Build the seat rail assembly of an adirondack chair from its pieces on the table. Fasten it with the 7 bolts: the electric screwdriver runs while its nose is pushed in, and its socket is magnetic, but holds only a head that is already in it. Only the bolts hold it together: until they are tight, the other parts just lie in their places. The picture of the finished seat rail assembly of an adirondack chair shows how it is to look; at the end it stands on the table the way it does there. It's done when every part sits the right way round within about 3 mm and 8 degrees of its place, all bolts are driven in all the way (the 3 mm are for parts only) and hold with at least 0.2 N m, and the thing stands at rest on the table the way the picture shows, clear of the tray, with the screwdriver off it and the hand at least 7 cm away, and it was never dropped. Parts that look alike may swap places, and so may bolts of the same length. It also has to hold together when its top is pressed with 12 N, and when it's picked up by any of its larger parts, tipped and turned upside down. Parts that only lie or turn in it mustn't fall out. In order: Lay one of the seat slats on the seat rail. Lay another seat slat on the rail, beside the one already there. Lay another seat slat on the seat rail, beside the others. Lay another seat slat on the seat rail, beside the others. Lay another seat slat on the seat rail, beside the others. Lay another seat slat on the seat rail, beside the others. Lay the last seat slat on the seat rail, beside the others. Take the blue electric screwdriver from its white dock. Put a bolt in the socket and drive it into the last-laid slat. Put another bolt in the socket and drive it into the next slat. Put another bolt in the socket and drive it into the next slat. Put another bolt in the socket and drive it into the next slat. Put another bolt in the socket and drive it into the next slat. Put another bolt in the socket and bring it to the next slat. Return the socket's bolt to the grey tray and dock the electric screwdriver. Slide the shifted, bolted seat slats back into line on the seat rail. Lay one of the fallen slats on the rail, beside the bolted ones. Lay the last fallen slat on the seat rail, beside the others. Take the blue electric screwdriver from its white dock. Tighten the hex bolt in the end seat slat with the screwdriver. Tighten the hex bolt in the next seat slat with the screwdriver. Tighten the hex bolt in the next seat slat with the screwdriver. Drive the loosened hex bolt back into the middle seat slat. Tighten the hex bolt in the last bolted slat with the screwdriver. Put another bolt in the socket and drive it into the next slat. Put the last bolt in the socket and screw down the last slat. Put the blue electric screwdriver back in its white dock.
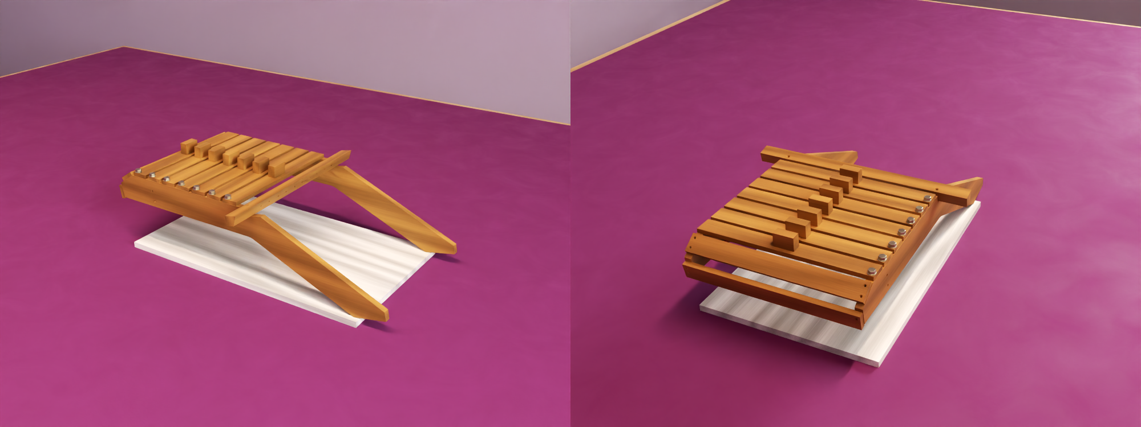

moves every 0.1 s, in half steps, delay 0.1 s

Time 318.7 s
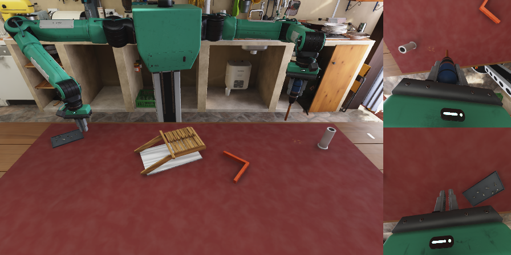C537 R367648446500600500401500486009e309546503 L607601452501600499404501528036e629555542

R407506547500466500500 L388498507501484502500
R407506547500466500500 L391500508500484500500
R409502546501466502500 L392496510500482500500e495498458
R414500544500468500500e507462556 L392496515501482502500
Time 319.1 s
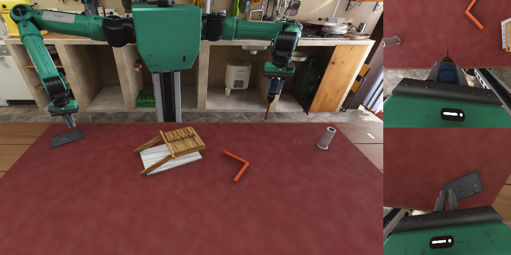C537 R347649456500600500408500461009e309536518 L584601453501600499401501516036e628555535

R423502539500472500500 L394498515499484503500e491500449
R439506534500478500500 L394500515500484500500
R459502522500486500500 L392494510500484500500
R478502510500492500500 L389498509501484502500
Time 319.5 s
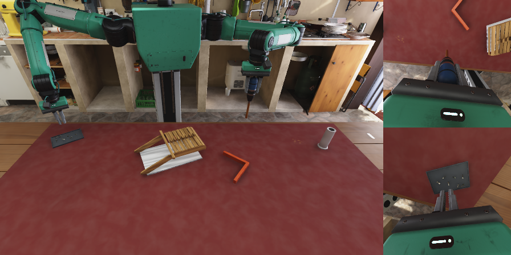C537 R334650462501600500415501447009e310531525 L561601456501600499400501503036e626556522

R489498505 L387498510501484502500e471500412
R495498507501498502500e501500506 L389498514500484500500
R496498506 L393494514498484501500e459498406
R498498505500498500500e502504504 L396494515498484501500
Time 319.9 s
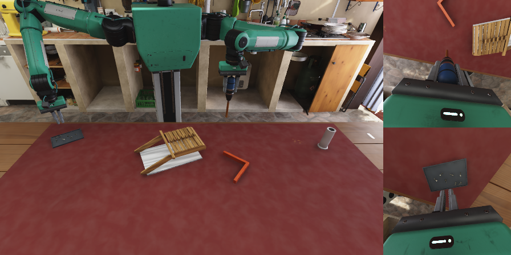C537 R332650463500600501417500445009e311531527 L537602458500600499400500491036e618556503

L397492512500482500500e443496405
Re497492490 L394496511501482502500
L391502513501484502500e424506401
Re502510508 L390496515500484500500
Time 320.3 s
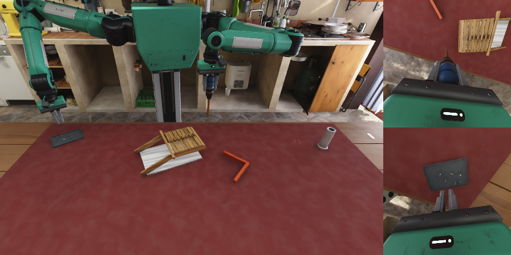C537 R332651463500600501417501444009e311531527 L515602460500600500402500479036e604557482

L392488515498484501500
L394494515499484503500
L397498512501482502500
L396494510500482500500
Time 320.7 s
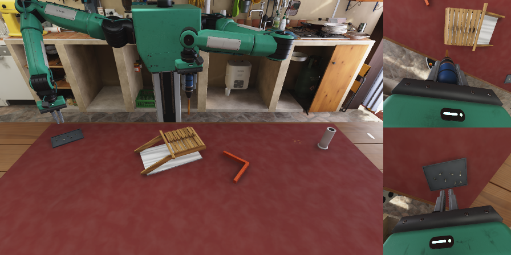C537 R332650463500600501417501444009e311530527 L491601463500600500406500467036e584555464

R501498502 L397492512500484500500
L394494515498484501500
L395496517498484501500
L397496516501486502500
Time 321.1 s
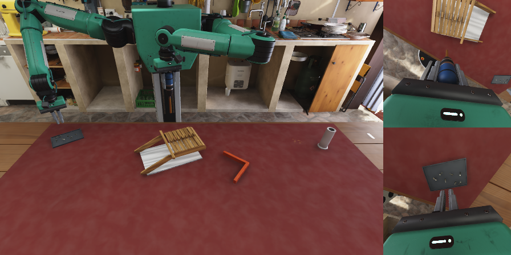C537 R332650463500600501417501444009e311530527 L469600465500600499410500456036e560553453

L411494514501488502500
L430494512498490501500
L461494506498492501500
L482496504
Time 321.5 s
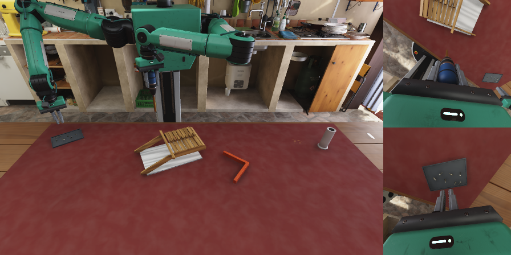C537 R332650463500600501417501444009e311530527 L453600467500600499414500449036e544552449

L494496501
L496498502
L496498502500498500500
hold
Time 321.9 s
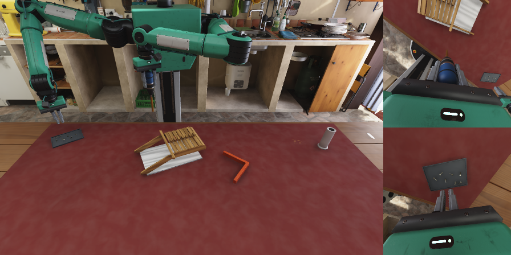C537 R332650463500600501417501444009e311530527 L452600467500600500415500448036e543552449

hold
hold
hold
hold
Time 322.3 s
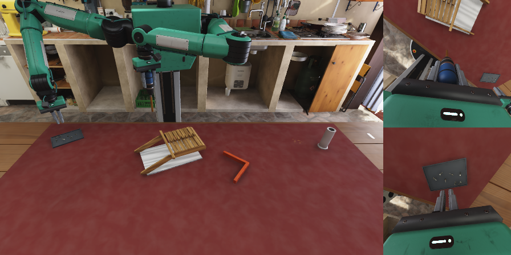C537 R332650463500600501417501444009e311530527 L452600467500600500415500448036e542552449

hold
hold
hold
L502496504
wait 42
R501500502
R502508504498502501500
R503518505500504500500
R504532509500506500500
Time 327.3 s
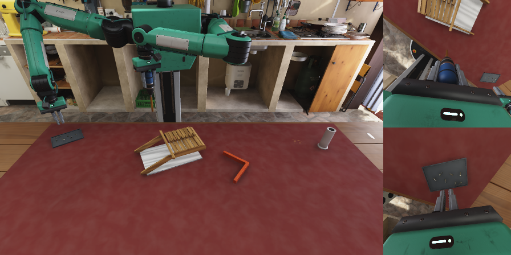C537 R332652463500600501416501446009e311531525 L452600467500600500415500448036e542552449

R504544509500508500500
R505552506500510500500
R504552505498508501500
R502544504498504501500
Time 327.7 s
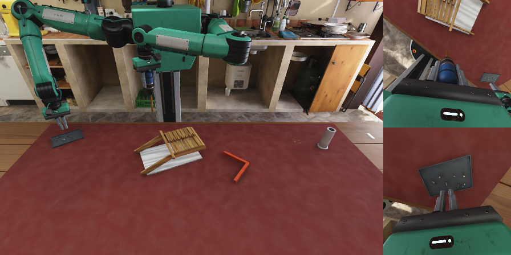C537 R333663464500600501413500451009e309536518 L452600467500600500415500448036e542552449

R503534505
R502522504
R502512504
hold
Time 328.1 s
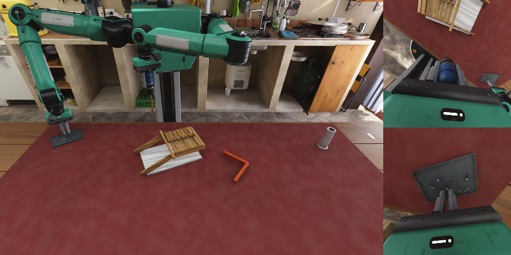C537 R333669465500600500413500451009e309538514 L452600467500600500415500448036e542552449

R501500502
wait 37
R502500504
R502504504
R501506502
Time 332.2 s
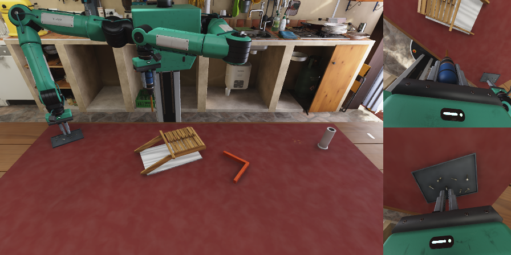C537 R333670465500600500413500451009e309539513 L452600467500600500415500448036e542552449

R500508500
R501506502
R501504502
R501504502
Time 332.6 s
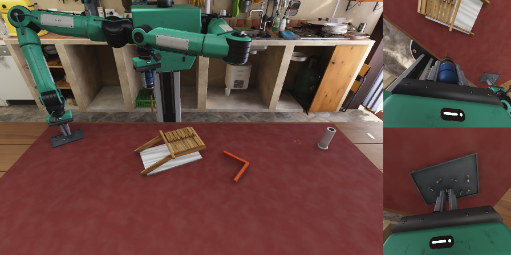C537 R333671465500600500413500451009e309540512 L452600467500600500415500448036e542552449

R501504502
R504502503
R501498502
hold
